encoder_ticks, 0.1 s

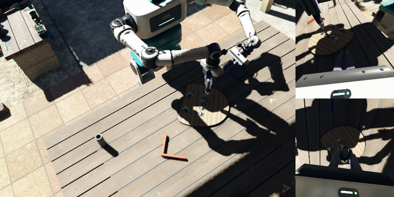R joints 93 1 -92 67 -86 89 -24, 502 35 184, 0 0 -100, 100 -1 0, 31. L joints 45 61 -62 88 -58 69 -90, 422 208 79, -9 -76 -64, -99 12 -1, 8. Torso joints 368. Base. Camera 1113 -584 1287, -54 21 -81, 51 85 -12
3105,2063,996,2808,1064,3062,1774,31,2557,2745,1341,3048,1389,2828,1020,8,368,0,0,2048

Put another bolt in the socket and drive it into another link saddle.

3104,2070,996,2824,1065,3060,1782,22,2639,2784,1297,3131,1213,2876,1123,9,368,0,0,2048
